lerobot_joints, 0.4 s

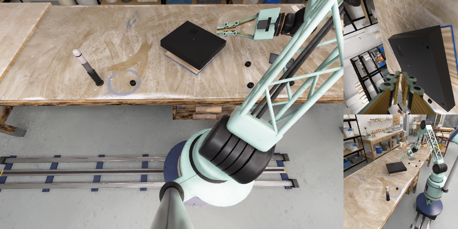R joints 63 41 121 71 76 -35, 561 -370 192, 72 61 -33, -59 28 -75, 6. Torso joints 6. Base. Head -26 65. Camera 34 184 653, 38 -19 -91, -44 -90 0
{"j1.pos": 63.3, "j2.pos": 40.6, "j3.pos": 121.4, "j4.pos": 70.7, "j5.pos": 75.9, "j6.pos": -35.2, "grip.pos": 3, "t1.pos": 5.7, "forward.pos": 0.0, "left.pos": 0.0, "turn_left.pos": 0.0, "pan.pos": -26.0, "tilt.pos": 65.0}

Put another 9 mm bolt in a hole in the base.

{"j1.pos": 57.8, "j2.pos": 44.5, "j3.pos": 129.0, "j4.pos": 82.8, "j5.pos": 79.9, "j6.pos": -16.5, "grip.pos": 2, "t1.pos": 5.6, "forward.pos": 0.0, "left.pos": 0.0, "turn_left.pos": 0.0, "pan.pos": -26.0, "tilt.pos": 65.0}
